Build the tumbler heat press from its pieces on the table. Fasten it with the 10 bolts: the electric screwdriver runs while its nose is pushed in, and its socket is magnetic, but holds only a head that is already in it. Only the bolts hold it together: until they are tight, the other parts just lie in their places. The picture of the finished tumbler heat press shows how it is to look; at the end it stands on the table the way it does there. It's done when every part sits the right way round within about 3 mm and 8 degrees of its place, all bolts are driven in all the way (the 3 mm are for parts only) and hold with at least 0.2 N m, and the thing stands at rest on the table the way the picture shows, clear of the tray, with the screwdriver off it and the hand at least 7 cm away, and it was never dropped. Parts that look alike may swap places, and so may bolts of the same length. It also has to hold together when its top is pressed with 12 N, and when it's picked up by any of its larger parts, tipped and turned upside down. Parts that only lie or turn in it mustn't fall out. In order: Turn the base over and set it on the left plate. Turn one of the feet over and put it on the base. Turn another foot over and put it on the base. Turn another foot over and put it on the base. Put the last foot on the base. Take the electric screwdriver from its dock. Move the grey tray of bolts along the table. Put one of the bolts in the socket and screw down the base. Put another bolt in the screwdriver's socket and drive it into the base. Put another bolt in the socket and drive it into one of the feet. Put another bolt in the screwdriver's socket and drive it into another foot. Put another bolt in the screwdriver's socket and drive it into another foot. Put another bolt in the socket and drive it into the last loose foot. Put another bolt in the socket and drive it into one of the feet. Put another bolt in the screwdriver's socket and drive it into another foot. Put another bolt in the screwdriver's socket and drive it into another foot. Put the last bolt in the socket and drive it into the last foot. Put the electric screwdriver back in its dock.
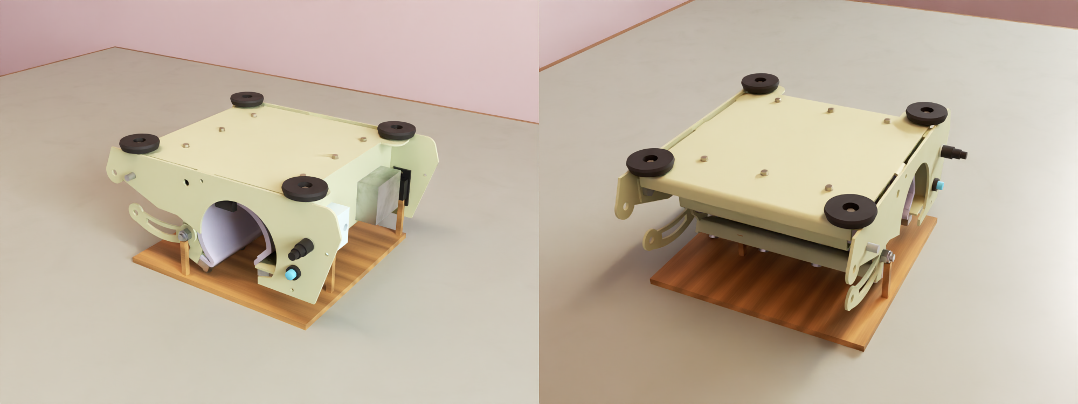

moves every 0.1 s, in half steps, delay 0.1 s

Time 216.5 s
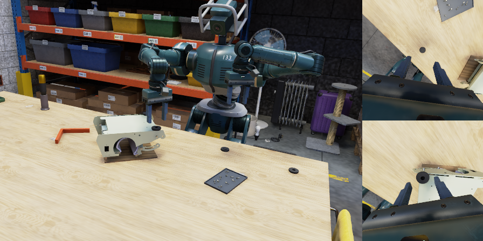C520 R481602534500600500420501440058e463546607 L561584550500600500403500476058e634541560

R493488535500486500500 L496538507500522500500
R486478559500476500500 L493562512500536500500
R482470579500466500500 L491584516500548500500
R479468593500460500500 L489598521500556500500
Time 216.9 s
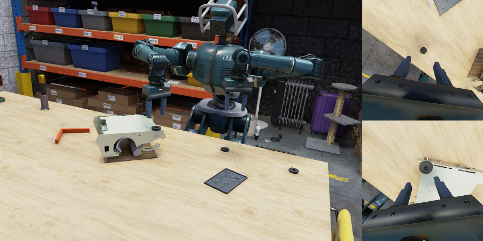C520 R478597546500600500431500427058e451542616 L560596552501600500400501500058e634547559

R477466601502458501500 L488606523500560500500
R478464604502456501500 L489610524500562500500e491542491
R479464605503456499500 L492606523500560500500
R479466605503456499500 L493598521499552502500
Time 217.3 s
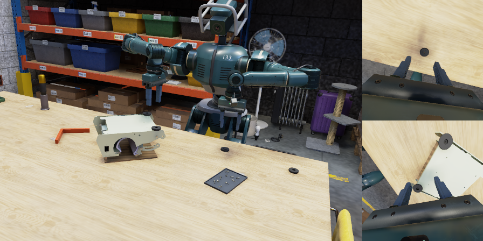C520 R474590567500600500457500410058e437538633 L558619557501600501410501543058e632556557

R480468599501458498500 L496584516499540502500
R484472589503462499500 L498566508500526500500
R485476574502468501500e475494562 L499548502500514500500
R488482551502478501500 L498528499
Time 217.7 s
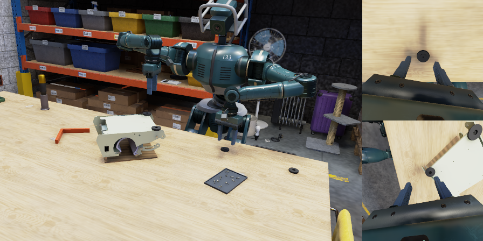C520 R470585584500600500481500402058e430538645 L557633559501600500421500561058e630562556

R493488530503488499500 L498512499
L498504499
R499500502500498500500
hold
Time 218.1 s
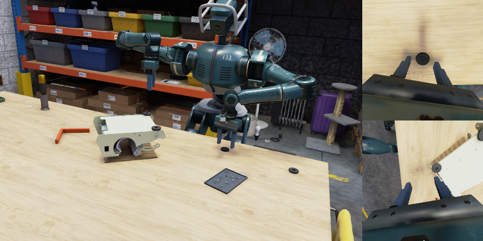C520 R469583590500600500489500401058e428538652 L557635559500600500421500562058e629564556

hold
R500500500
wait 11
L500502500
L502506501
L501508503
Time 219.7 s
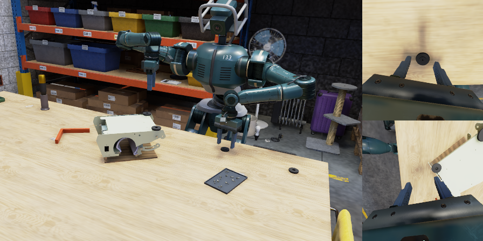C520 R469583590500600500489500401058e428538652 L557636559500600500421500562058e629564556

L499510502
L500512500
L501512498
L501512498
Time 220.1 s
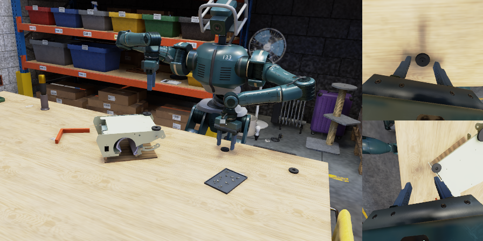C520 R469583590500600500489500401058e428538652 L557638559501600500421500562058e629565556

L498510499
L498510499
L499510502
L502510501
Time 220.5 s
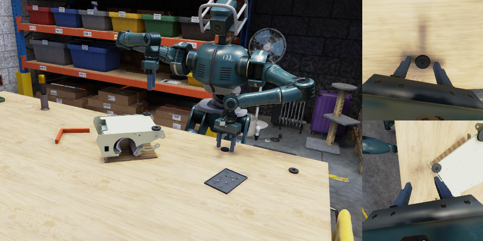C520 R469583590500600500489500401058e428538652 L557640559500600500421500562058e629566556

L502508501
L501506498
L500500500
hold
hold
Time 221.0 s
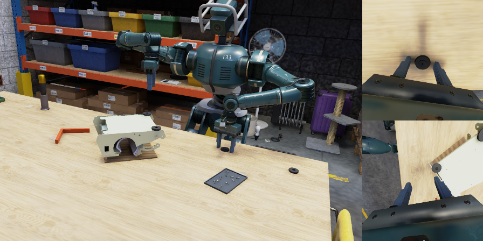C520 R469583590500600500489500401058e428538652 L557641559500600500421500562058e629567556

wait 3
L501500498500500500460
L501500498500500500460
L500500500500500500460
L500500500500500500460
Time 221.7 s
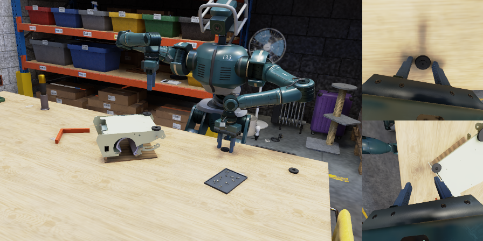C520 R469583590500600500489500401058e428538652 L557641559500600500421500562042e629567556

L500500500500500500490
L500500500500500500490
L500496500500500500490
L500488500
L500478500
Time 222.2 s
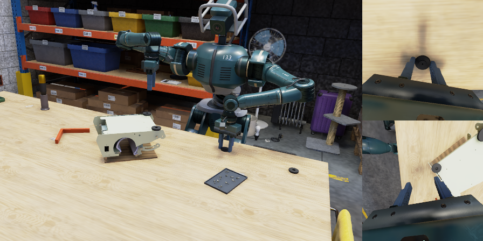C520 R469583590500600500489500401058e428538652 L557640559500600500421500562038e629566556

L500470500
L499464502
L500462500
L500470500
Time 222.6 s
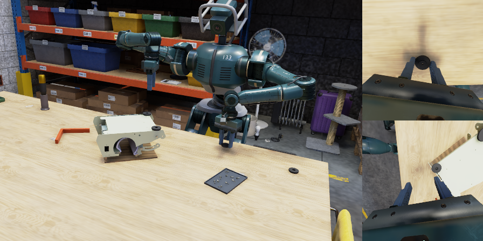C520 R469583590500600500489500401058e428538652 L557635559500600500421500562038e630564556

hold
hold
hold
hold
hold
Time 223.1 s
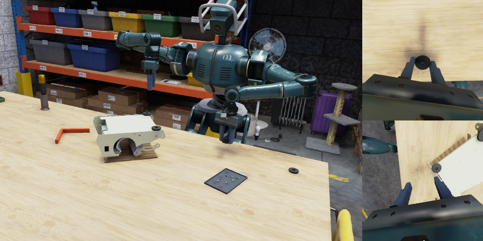C520 R469583590500600500489500401058e428538652 L557631559500600500421500562038e630563556

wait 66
R501500498 L500498500
R510500490495502493500 L495490497503502506500
R523502478490502485500 L488478493510504515500
R539502462480504473500 L478460490520506527500
R556502444473506462500 L471442486529508539500
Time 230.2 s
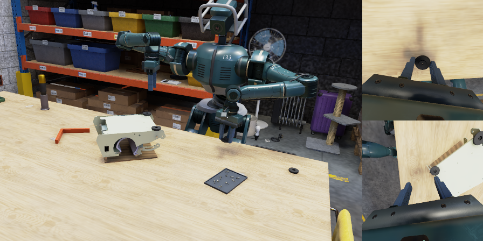C520 R472583587507600495488496401058e427540652 L555628559493600505423491563038e634562558

R569500428466508450500 L460428481534510550500
R576498418463510443500 L453422474536510556500
R576496414462510441500e494546494 L446420466536510559500
R576494414463508439500 L441422461537510561500e494524499
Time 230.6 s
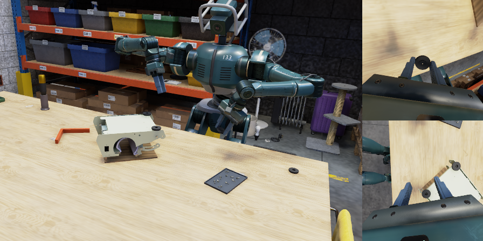C520 R487583571540587470477478405058e426548651 L546613554460586530438450561038e639565560

R579492413461508438500 L439426458536508563500
R580494416461506438500 L438428455534508564500
R578494419464504437500 L441426454532506563500
R575490420465504438500 L442422455532504563500
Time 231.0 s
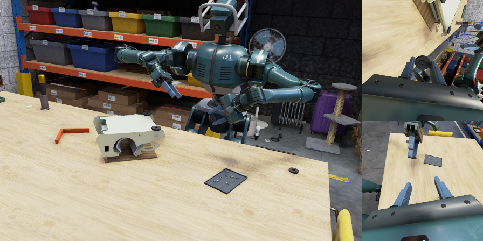C520 R502582556567556451463468413058e426558647 L535598546433555550469418548038e635570559

R566488429468504442500 L451426460530504557500
R558488440471504448500 L460434465527504551500
R537490457480504462500 L471452473518502537500
R524494472486502476500 L483470486513500523500
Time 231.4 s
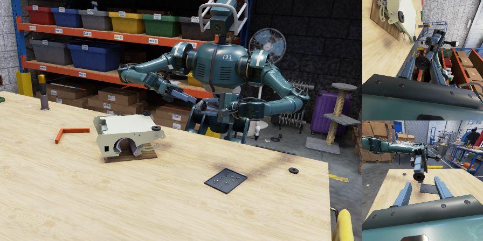C520 R516580541580513442448469421058e434582638 L525583537420512559508405529038e622580556

R512496486492502489500 L492486493506500510500
L498496499
hold
L499500502500500500500
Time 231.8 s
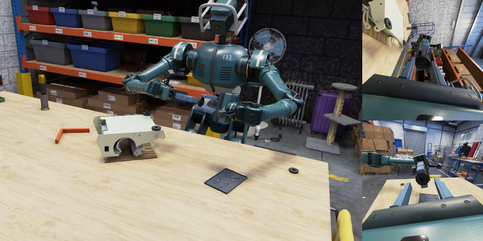C520 R519579537580501440443470423058e440591635 L523579535420500560518405524038e618582556

hold
L500500500
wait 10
R503500499
R508498493
R515498490
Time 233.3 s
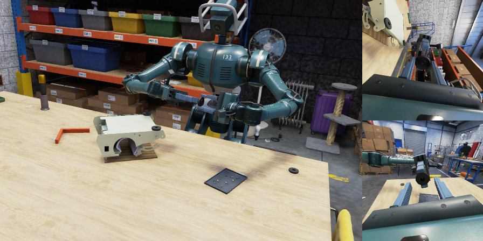C520 R519579537580501440443470423058e440590635 L523579535420500560518405524038e618582556

R518500487
R516500488
R511498492
R507498495
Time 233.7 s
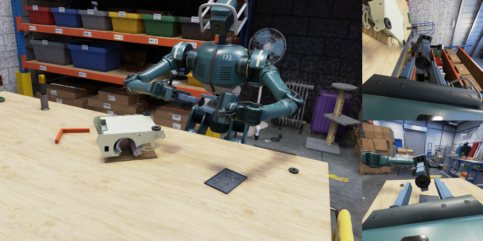C520 R523579534580501440443470423058e442590632 L523579535420500560518405524038e618582556

hold
hold
R497500501498500499460
R497500501498500499460
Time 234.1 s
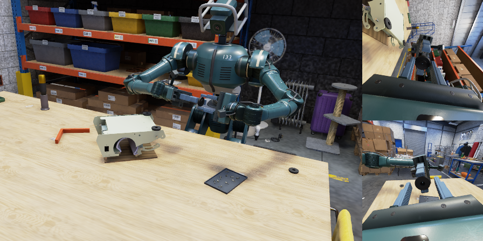C520 R523579534580501440443470423058e442590631 L523579535420500560518405524038e618582556

R500500500500500500460
R503500499500500500460
R500500500500500500461
hold
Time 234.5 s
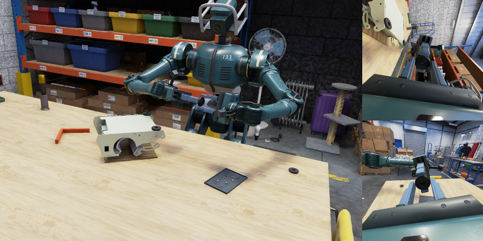C520 R523579534580500440443470424038e442590631 L523579535420500560518405524038e618582556

hold
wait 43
L500500500500500500520
hold
hold
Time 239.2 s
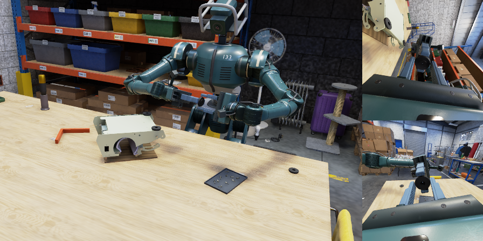C520 R523579534580500440443470424038e442590631 L523579535420500560518405524050e618582556

hold
hold
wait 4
R496500503 L505500496
R492500507 L512500491
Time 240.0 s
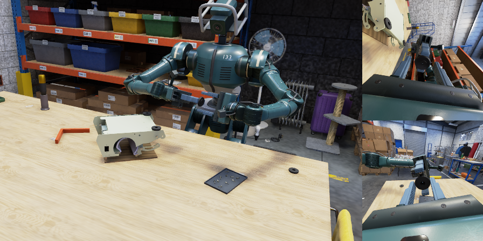C520 R523579534580500440443470424038e442590632 L523579534420500560518405524058e618582556

R479502518505500507500 L525500484501500498500
R467504532509498516500 L537504477501500494500
R453504549516498529500 L550514475505498482500
R442510564524498543500 L563526475508498468500
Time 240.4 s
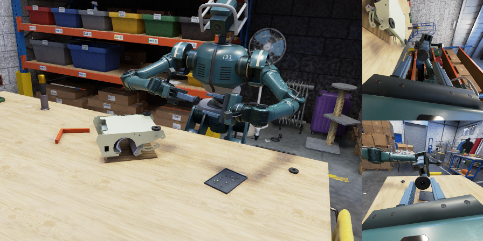C520 R518579539580509441446469422038e437586635 L529579531420502560515404523058e619581556

R432512575530498553500 L574536481514494453500
R427514579535496558500 L578542490516492441500
R422514581537494561500e482398542 L581550494517488434500
R419512581538494564500 L582552492517484434500
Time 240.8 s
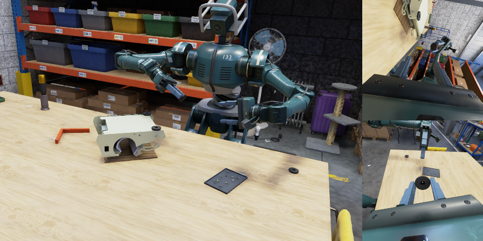C520 R503582555569551449460468414038e427562646 L544587527422525557478403513058e629575557

R418510580539494562500 L583552490517478436500
R419510581541492563500 L583550490515474435500
R418508583542492561500 L584550489514470437500e542464518
R420504584540490560500 L584548489511468438500
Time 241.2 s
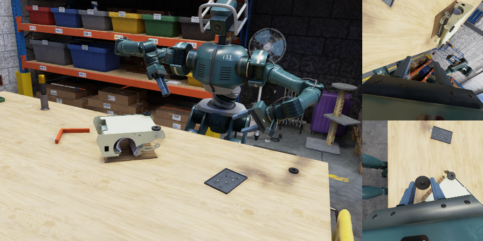C520 R486584572540587471476479405038e426547652 L562598526432554549436424494058e639569561

R427500576538490555500 L584548489508464439500
R437500566534492546500 L584548489506460442500
R456496547525494534500 L585546487505458446500
R475498530516496520500 L586546488502456446500
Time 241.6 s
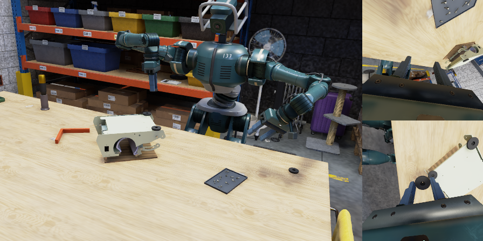C520 R471584587507600495486496401038e427538652 L580608523449577537415458469058e648563565

R490498515509498509500 L586546488499452447500
L587544486495450450500
R500500500 L587542486492448452500
L589544487488446455500
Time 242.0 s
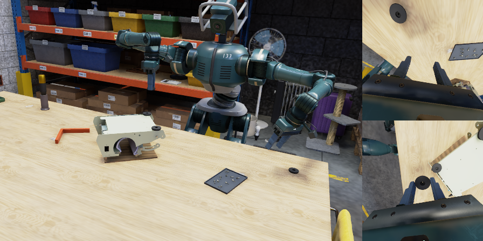C520 R469583590500600501487501401038e428536652 L598618521471593521421489439058e655561571

L586546488485448460500
L577546487485450465500
L561546492488460473500
L541544495490474481500
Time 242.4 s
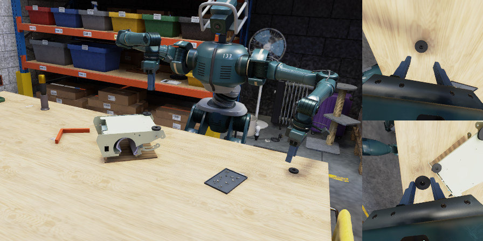C520 R469583590500600501487501401038e428536652 L617629518495600504451501413058e661561577

L524536497492486489500
L509526500497494496500
L502514501
L500506500500500500500
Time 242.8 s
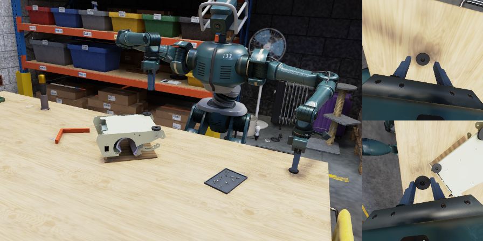C520 R469583590500600501487501401038e428536652 L620635518500600501457501410058e661562577

hold
hold
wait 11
L497504501
L497510501
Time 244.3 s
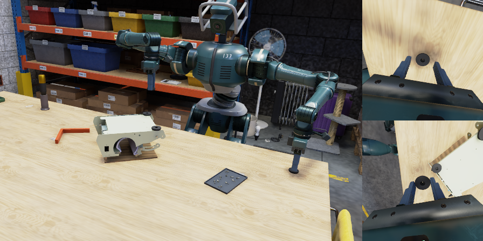C520 R469583590500600501487501401038e428536652 L620635518500600501457501410058e661562577

L497516501
L500518500
L500518500
L500516500
